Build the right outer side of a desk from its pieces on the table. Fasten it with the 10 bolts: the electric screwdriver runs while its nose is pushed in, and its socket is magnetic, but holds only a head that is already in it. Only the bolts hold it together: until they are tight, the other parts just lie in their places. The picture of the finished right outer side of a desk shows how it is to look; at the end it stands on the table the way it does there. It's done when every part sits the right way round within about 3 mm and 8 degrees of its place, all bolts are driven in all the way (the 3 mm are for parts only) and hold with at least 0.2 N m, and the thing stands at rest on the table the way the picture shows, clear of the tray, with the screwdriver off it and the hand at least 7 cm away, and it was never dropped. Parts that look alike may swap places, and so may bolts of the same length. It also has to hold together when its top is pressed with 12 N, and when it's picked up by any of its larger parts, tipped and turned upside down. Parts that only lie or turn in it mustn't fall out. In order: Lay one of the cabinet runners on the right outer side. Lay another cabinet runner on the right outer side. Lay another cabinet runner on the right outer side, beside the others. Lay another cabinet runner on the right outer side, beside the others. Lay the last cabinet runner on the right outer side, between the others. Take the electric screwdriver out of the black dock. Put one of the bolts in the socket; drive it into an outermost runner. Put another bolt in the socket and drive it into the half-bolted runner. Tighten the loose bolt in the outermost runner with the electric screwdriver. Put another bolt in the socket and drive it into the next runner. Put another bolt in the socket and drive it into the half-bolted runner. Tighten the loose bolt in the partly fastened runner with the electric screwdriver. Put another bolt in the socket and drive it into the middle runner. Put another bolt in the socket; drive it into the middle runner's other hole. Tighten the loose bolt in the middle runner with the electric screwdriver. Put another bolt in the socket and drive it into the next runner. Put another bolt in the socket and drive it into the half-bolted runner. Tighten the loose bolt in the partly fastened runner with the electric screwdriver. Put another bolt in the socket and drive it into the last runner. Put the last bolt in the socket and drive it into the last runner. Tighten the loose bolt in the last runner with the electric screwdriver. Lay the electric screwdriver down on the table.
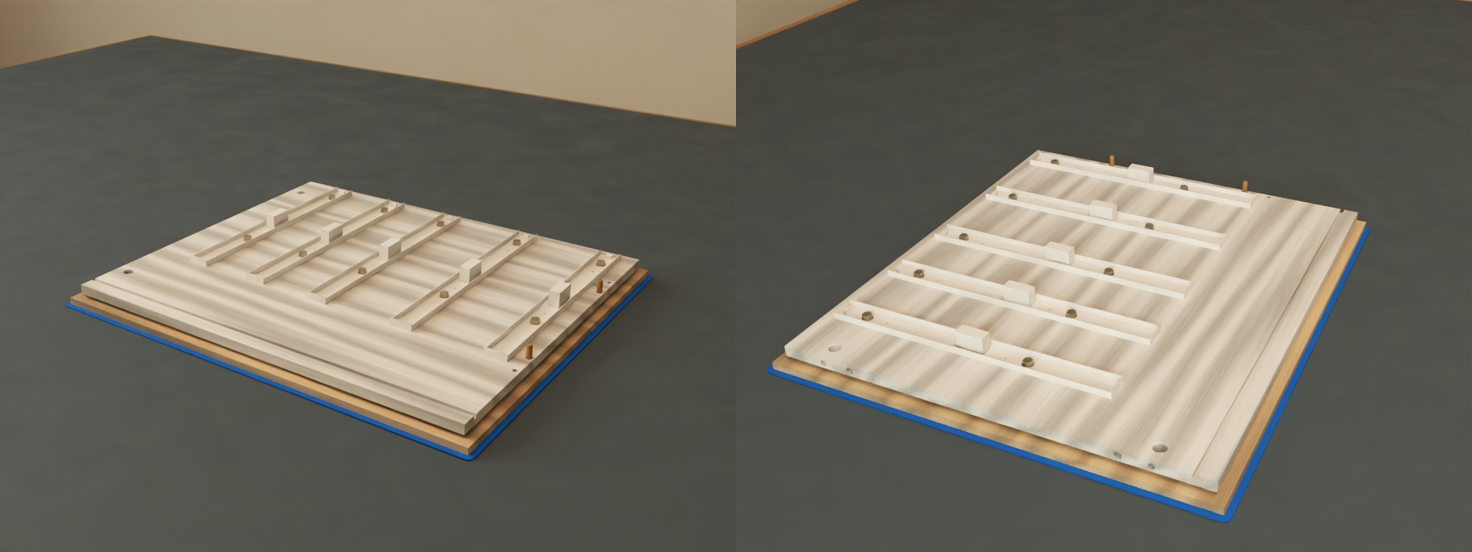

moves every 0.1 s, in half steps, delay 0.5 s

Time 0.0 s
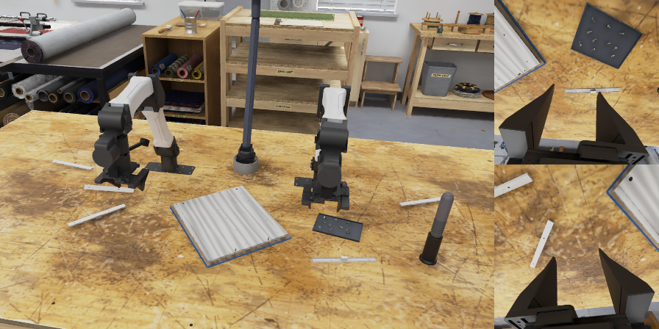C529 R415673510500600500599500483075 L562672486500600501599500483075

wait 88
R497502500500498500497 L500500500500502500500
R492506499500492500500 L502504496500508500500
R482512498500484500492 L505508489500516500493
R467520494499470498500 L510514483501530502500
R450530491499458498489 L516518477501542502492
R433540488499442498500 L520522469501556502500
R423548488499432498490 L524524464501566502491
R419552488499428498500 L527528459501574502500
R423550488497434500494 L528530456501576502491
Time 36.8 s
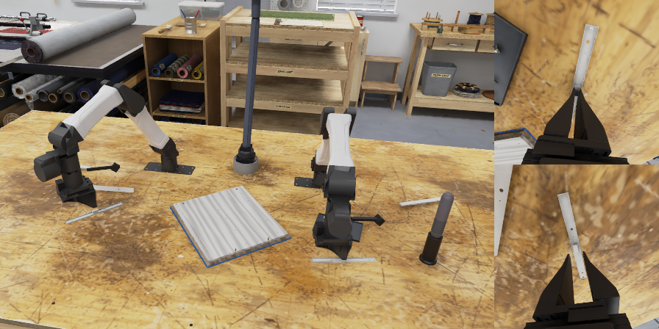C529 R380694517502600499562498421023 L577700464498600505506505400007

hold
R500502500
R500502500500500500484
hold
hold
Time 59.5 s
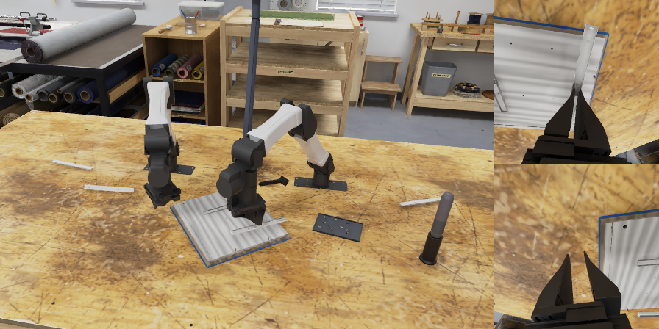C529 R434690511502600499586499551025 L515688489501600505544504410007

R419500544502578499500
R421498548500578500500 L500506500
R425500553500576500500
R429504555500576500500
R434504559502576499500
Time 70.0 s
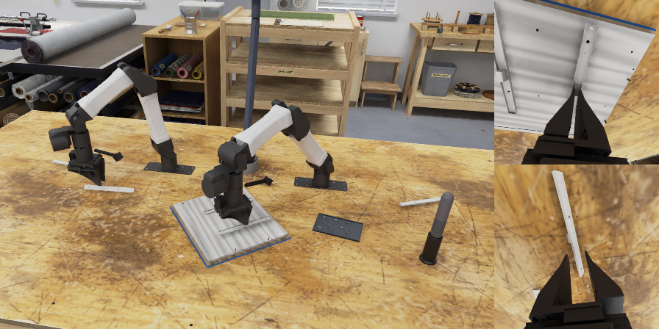C529 R375694552500600500493500400029 L507694496501600505550504413007

R498484480
R498476487
R498476494
R502482499
R500488500
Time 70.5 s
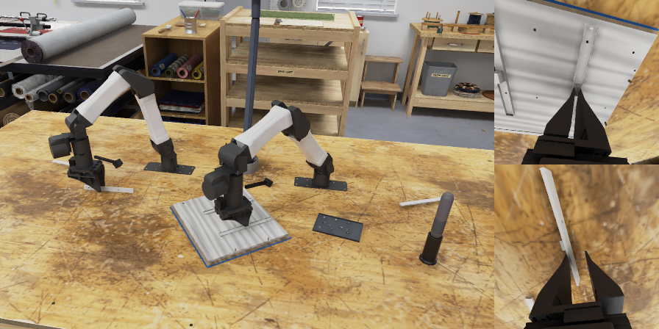C529 R375698548500600500493500400029 L507696496501600505550504413007

hold
hold
hold
hold
hold
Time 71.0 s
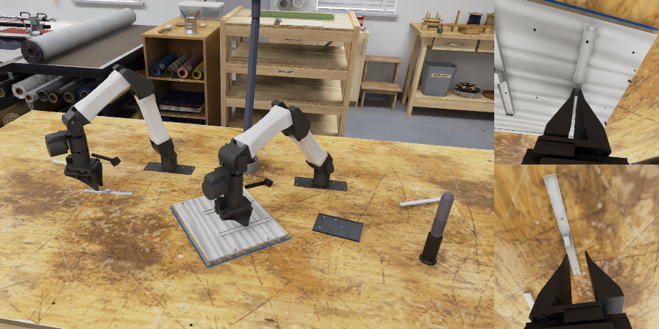C529 R375694546500600500493500400029 L507696496501600505550504413007

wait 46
L500502500
L500500500500500500515
hold
L500500500
hold
R503500500499500498503 L502498499
R508496504 L500494500
R515494507500500500496 L500488500
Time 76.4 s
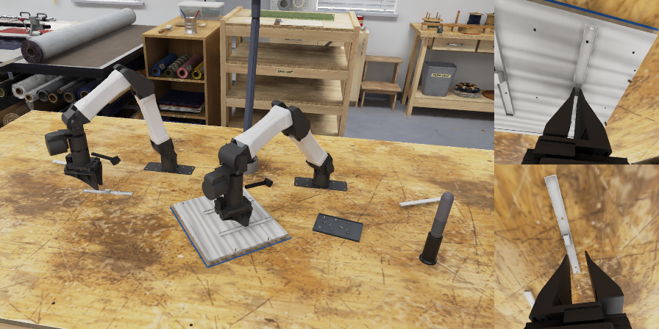C529 R375694545500600500492500400029 L507695496501600505550504413018

R519492509 L508478497500498500504
R521494510500500500490 L517470496
R523496508 L531466493500496500500
R521496510 L548466488500492500500
R515498507 L569472486500486500500
R507502503 L586478484498484501504
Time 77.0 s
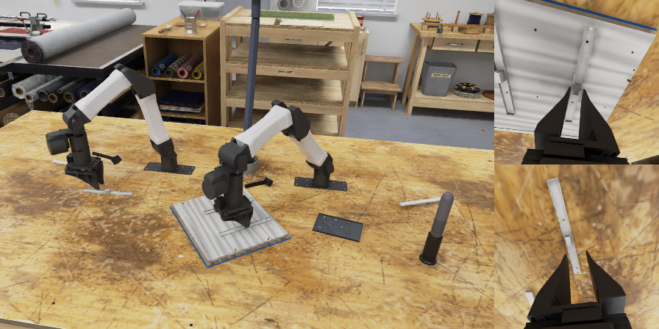C529 R376693546500600499492499400032 L507694496501600505550504413022

L600484486498482501500
R502500499 L607490489500480500503
L610494497500480500500
L609494502500480500500
L608494505500478500500
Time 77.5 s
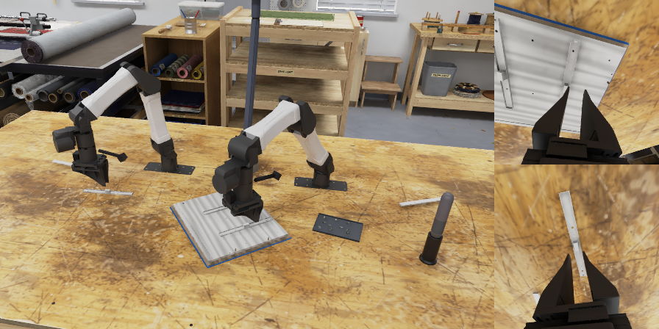C529 R381692548500600499493499400022 L516688494501600505554504416026

L607492506500476500503
L608494505500476500500
L610496501500476500500
L609500499500474500500
L612500500500472500500
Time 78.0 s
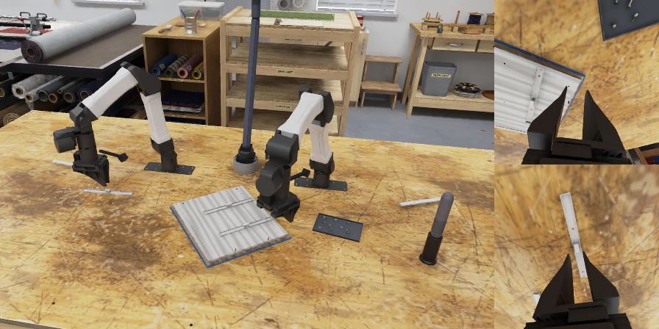C529 R381692548500600499493499400022 L540685492500600504567503426033

L614502503500470500500
L615502507500470500500
L614502516501470502500
L615500525501470502500
L611500533500470500500
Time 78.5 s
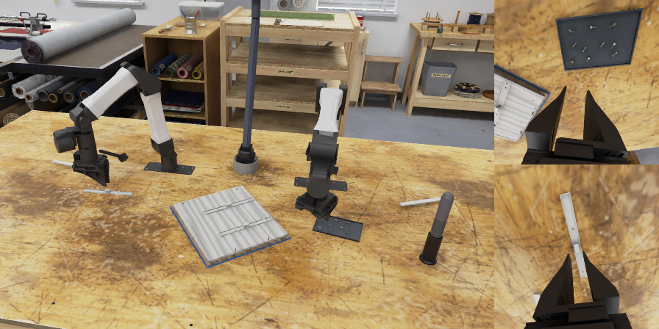C529 R381692548500600499493499400022 L565684492499600504581503441036

L606502540500470500500
L604504547500470500500
L603504553500470500500
L598504553498472501500
L600506552500472500500
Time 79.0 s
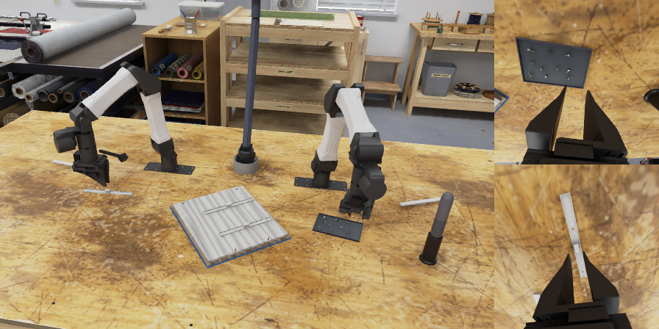C529 R381692548500600499493499400022 L592685495498600504593503463036

L598508549500474500500
L597510545500476500500
L597510542500476500500
L596512540501478502500
L595512546501478502500
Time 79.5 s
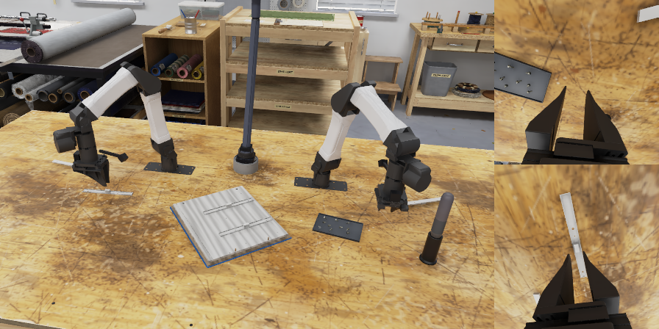C529 R381692548500600499493499400022 L616685505498600503599503487036

L594514551500478500500
L587516554500480500500
L578518553500482500500
L566518546500484500500
L552516537500488500500
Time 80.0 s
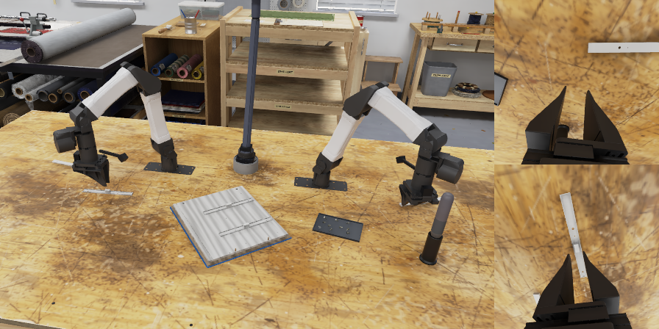C529 R381692548500600499493499400022 L639687516497600502600503507036

L536512526500492500500
L521508517
L510504508500498500500
hold
hold
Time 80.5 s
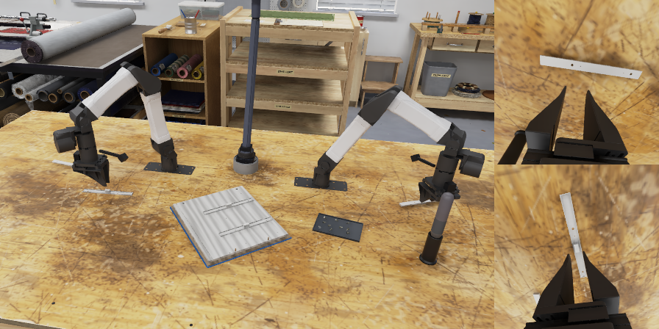C529 R381692548500600499493499400022 L658691527497600502597502523036

hold
hold
hold
hold
hold
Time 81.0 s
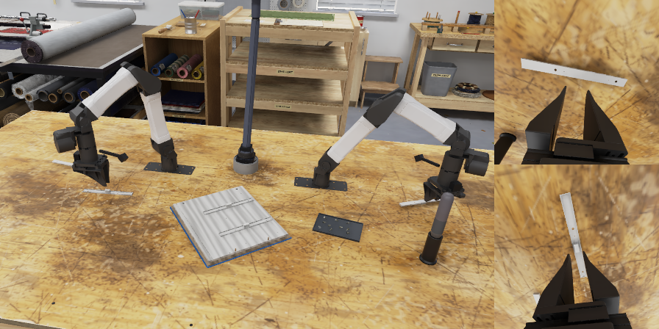C529 R381692548500600499493499400022 L663693531497600501596502527036

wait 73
R500502500 L500502500
R500510500500502500500 L500508500
R500520500 L498516501
R500528500 L496526501
R500534500 L494532502
R500530500 L496528508
R500520500500500500485 L496516512
R500510500 L494504516
L494494519
R501502502500502500497 L492490520
L493490522
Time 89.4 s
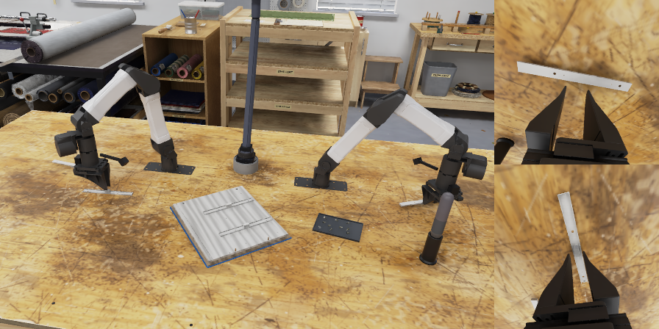C529 R381697548500600499492499400022 L663697531497600501596502527036

R501504502502500499500 L493494522
L496496522
L497498524
R500502500 L497496524499502498500
L495488518
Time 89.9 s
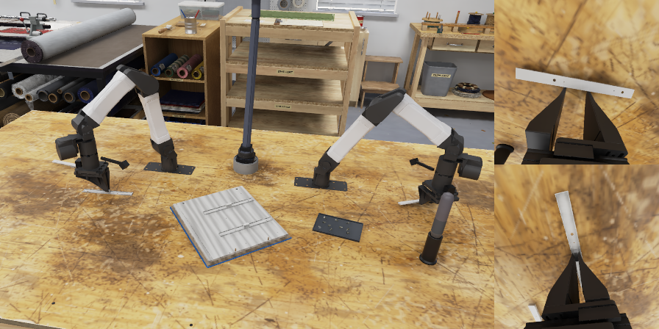C529 R381699548500600499492499400007 L661698535497600501596502527036

L495480513500500500500
L497478507
L498480504
hold
hold
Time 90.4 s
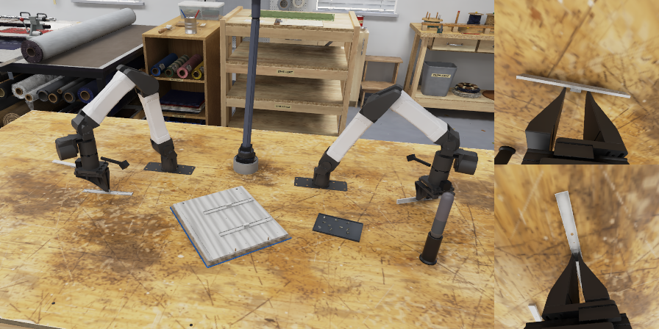C529 R381699548500600499492499400006 L660697540497600501596502527036

hold
hold
hold
hold
hold
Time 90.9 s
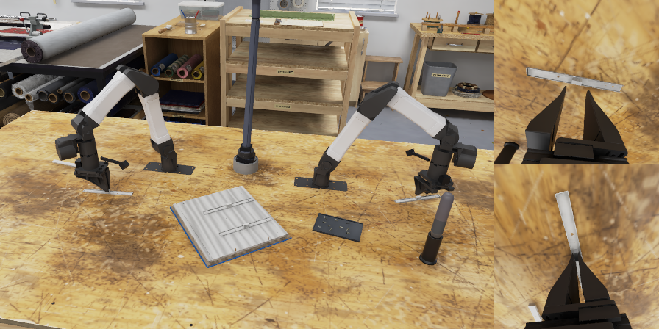C529 R381699548500600499492499400006 L659693542497600501596503527036

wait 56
R500498500 L500502503
R500490500 L497508507
R502480499500498500500 L499518508
R503470498500496500500 L499526508
R509466491500488500500 L501526504
R513464484500478500500 L500520503500500500478
R523468474500464500500 L501512502
R534474464500450500500
R544484455498438501500 L501504502500500500493
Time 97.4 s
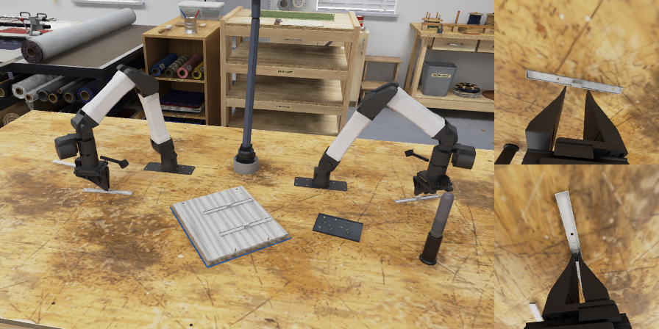C529 R381698548500600499493499400006 L659695543497600501596503527036

R551492450500430500500
R557496448500424500500
R561496450499422498500
R564498455499422498500
R569500459500422500500
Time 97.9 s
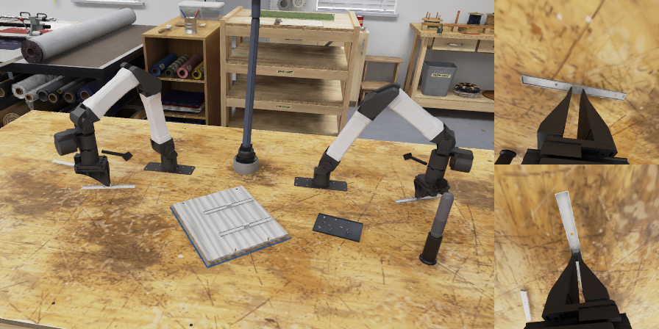C529 R385690543501600499514499401006 L659698543497600501596503527017

R571500462500422500500
R572498464500422500500
R575496467500422500500
R577494471500422500500
R580494476500422500500
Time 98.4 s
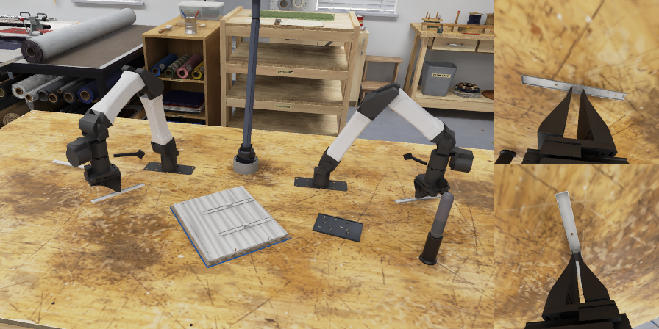C529 R398689531502600498568498427006 L659698543497600501596503527017

R581496480498422501500
R583496486498422501500
R584498490500422500500
R584498495500422500500
R585498496500422500500
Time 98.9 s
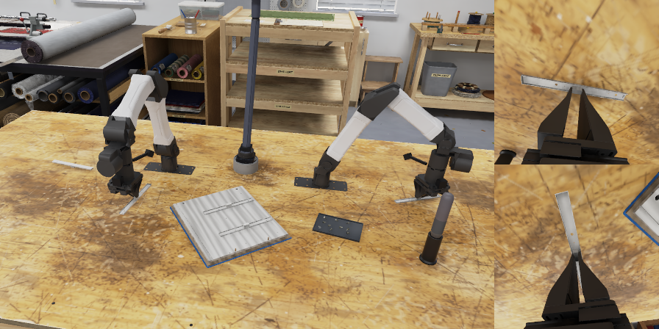C529 R416689523503600499598497481006 L659698543497600501596503527017

R587498503498422501500
R586500508498422501500
R586500515500422500500
R584498519500422500500
R585496524499422498500
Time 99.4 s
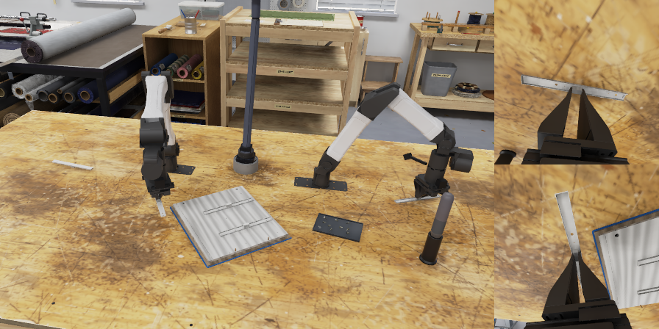C529 R435688519503600499590497543006 L659698543497600501596503527017

R584496529497420500500
R583496535497420500500
R580496537500422500500
R575500538500426500500
R572502537499430498500
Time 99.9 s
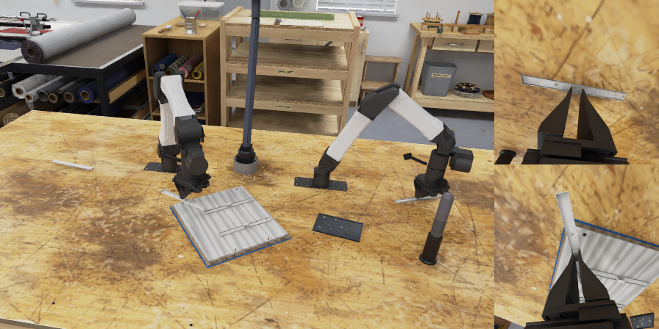C529 R455688521504600501548498588006 L659698543497600501596503527017

R561510535497440500500
R549518532498452501500
R534524525500466500500
R521524517500478500500
R511522509
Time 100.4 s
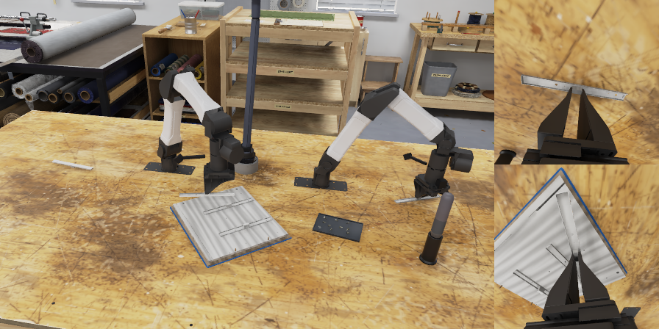C529 R475687529504600502486499599006 L659698543497600501596503527017

R505518504
R503512500500498500500
R500506500
hold
hold
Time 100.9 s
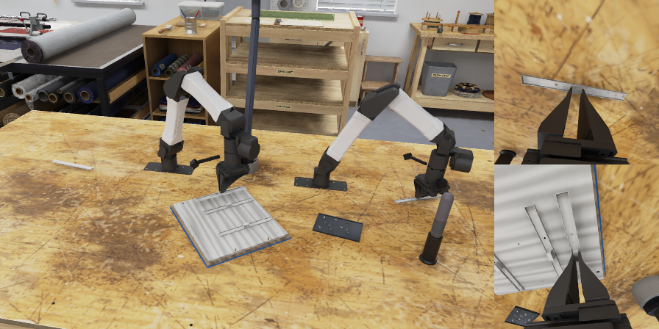C529 R485691536504600503452500588006 L659698543497600501596503527017

hold
hold
hold
hold
hold
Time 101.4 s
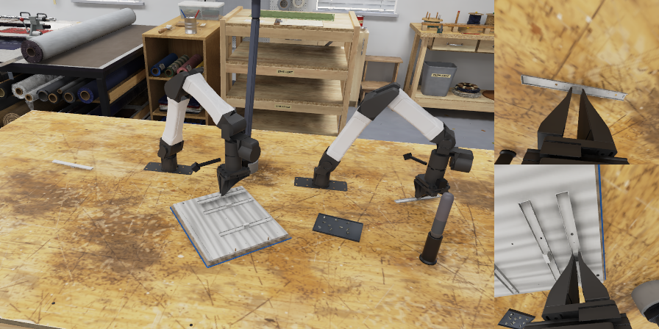C529 R486694536504600503451500587006 L659698543497600501596503527017

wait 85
R499504498498500501500
R498508497497500502500
R498510497
R499510498
R500508500
R500506500
R499504498
hold
hold
hold
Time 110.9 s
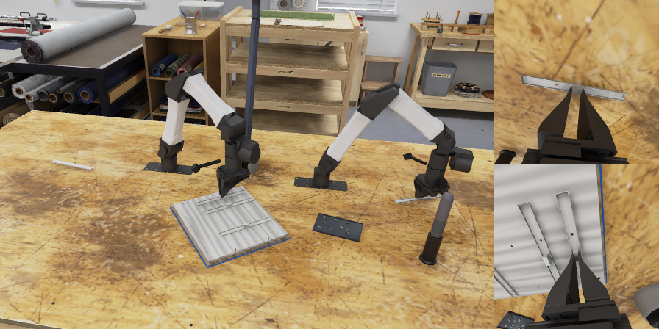C529 R486695536503600501451500587006 L659698543497600501596503527017

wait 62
R500502500
R502500499500500500515
hold
hold
hold
R500498500 L500502500
R500494500 L500496500
R499486498 L497488500
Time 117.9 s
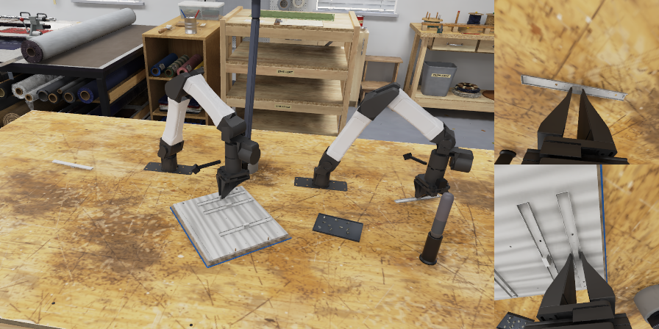C529 R486696536503600502451500587021 L659698543497600501596503527017

R497478495500502500500 L496476498
R490472490500506500504 L493466493
R479472480500510500500 L485460481500498500500
R468472471500516500500 L474460469
R451480458500524500500 L457464457502496499500
R437490449500530500500 L442470448
R424496441500536500500 L425478438500496500500
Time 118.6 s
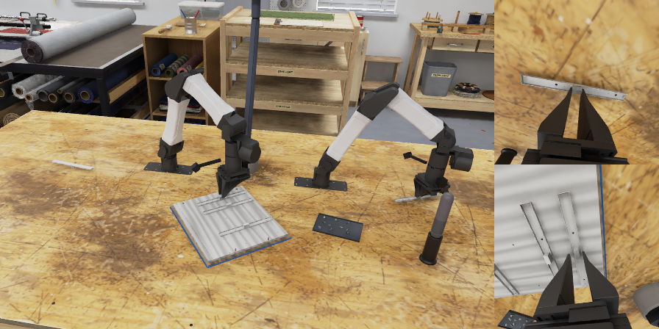C529 R485693535503600501451500587021 L658696543497600501596503527017

R418500438500538500503 L415484435501496502500
R413504441500540500500 L410484438501494502500
R407504448500538500497 L410484441501494502500
R402502454500538500500 L409486444503494500500
R400502458500538500500 L412490444503494500500
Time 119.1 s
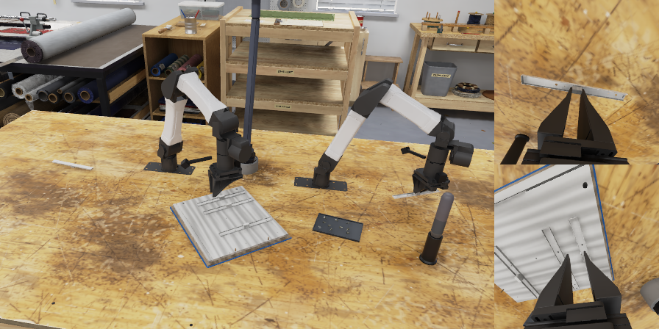C529 R477689527503600501465500594025 L651688535497600501596502529017

R397504464500540500500 L414492440
R396504473500540500500 L417492436502494499500
R394504481501538502500 L417492436502494499500
R392502485501538502505 L414494436502494499500
R389500492500538500500 L410496438503494500500
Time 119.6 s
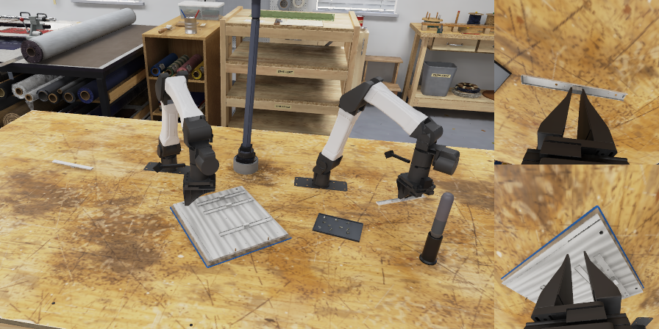C529 R456689514503600499495501600025 L631685520496600502595503532017

R386500497500540500500 L406496439503494500500
R384500505502540499500 L399496446502492499500
R386500511502540499500 L395498454502492499500
R384500520500540500500 L391498459502494499500
R388502525500538500500 L390500465502494499500
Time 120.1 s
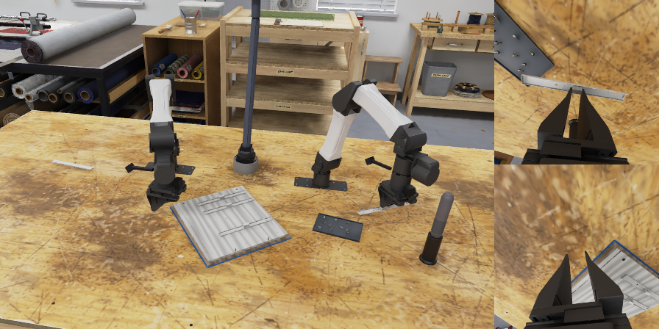C529 R431690507501600499526501597030 L612683506497600503593502536017

R391502532500538500500 L387498471502494499500
R393502538502538499500 L387500479503494498500
R396502546502538499500 L390500482503494498500
R395504552502540499500 L393504482
R398504559500540500500 L395506478502494499500
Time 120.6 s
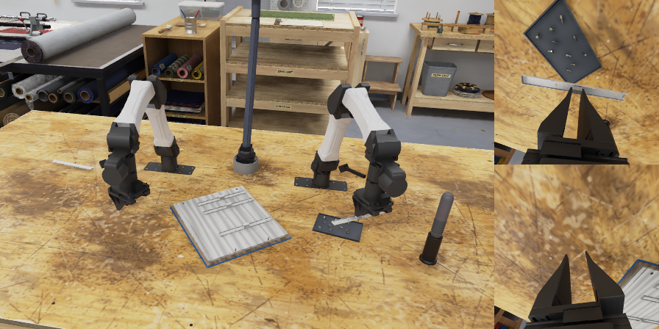C529 R404690508501600498555501583030 L588682493497600504591501541017

R401502564500540500505 L395506476
R404502572500538500500 L395506476502496499500
R405502576500538500500 L393508480502496499500
R412504581499538498497 L391510483502496499500
R417504584500538497500 L392512488500496497500
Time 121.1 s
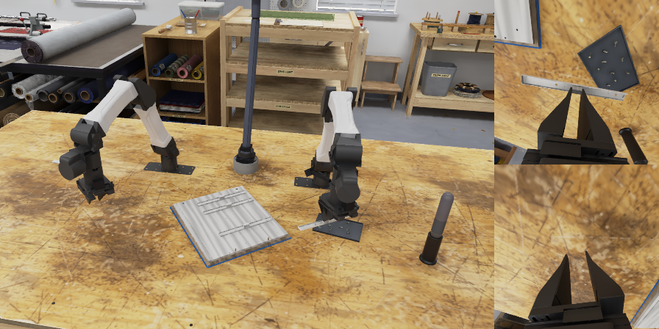C529 R379690518500600499578501562030 L563683487498600505590500544017

R423504593502540499500 L394514496500496497500
R429502601500540500500 L402516500502496499500
R434502607500540500500 L418522501502496499500
R437500612500540500500 L435528501
R446502615502540499505 L457530501
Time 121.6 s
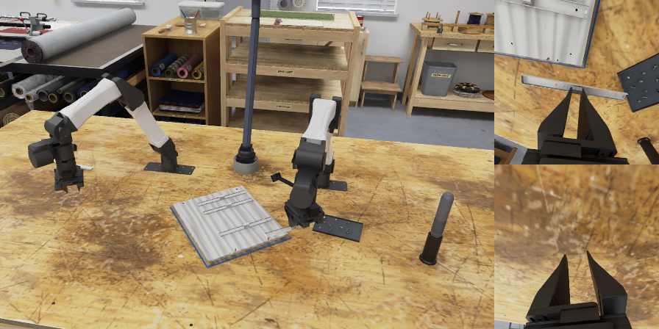C529 R356690534499600499594502535032 L538684482498600506588499547017

R456502616502538499503 L475528503
R466502609502536499500 L490524500
R472504600500532500500 L497518500
R480506587500528500500 L500512500
R488506570500522500500 L500506500
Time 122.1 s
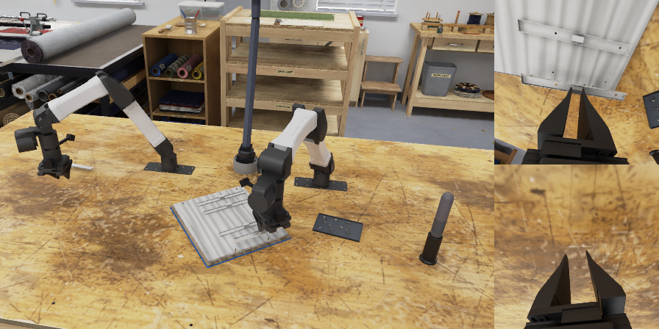C529 R339691557498600499600502504032 L517689481499600506587498550017

R493506546500514500500
R495508528500508500500
hold
hold
hold
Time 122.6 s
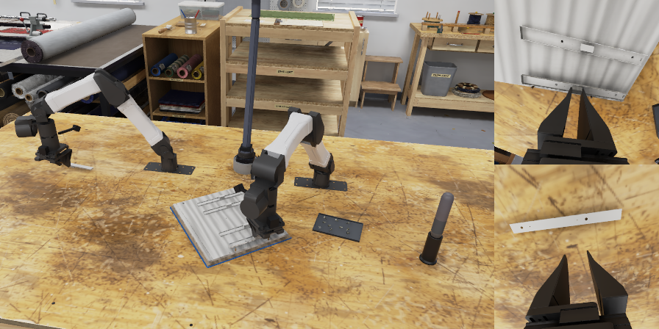C529 R331691582497600501597503476035 L514693481499600506587498550017

hold
hold
hold
hold
hold
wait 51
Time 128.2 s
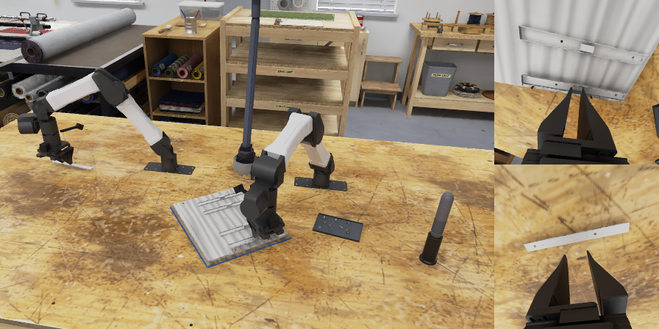C529 R329692588498600501595502470035 L514694481499600506587497550017

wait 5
R500502500
R500508500 L500504500500498500500
R500516500 L500506500
R501526502500498500500 L500508500
R500532503 L500508500
R503528508 L498508501
R504516512 L498506501
R507504517 L500506500
R507496520
R508492521
R508492521
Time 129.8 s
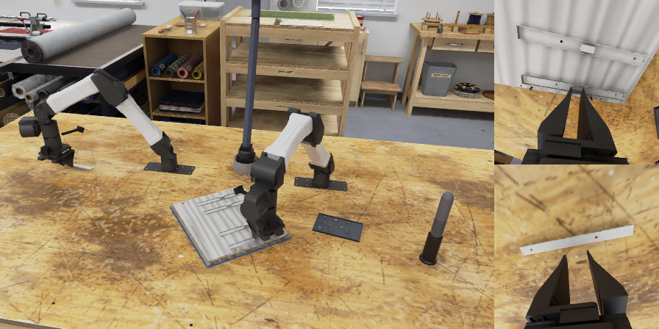C529 R330697589498600501596502471035 L514695481499600506587497550017

R506494523
R504496524
R507498524
R508496521
R507488517
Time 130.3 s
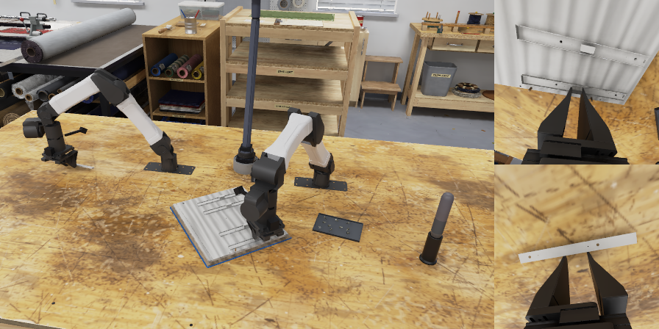C529 R331698592498600501596502471035 L514695481499600506587497550017

R505480511
R505478507
R502480503
R501486502
hold
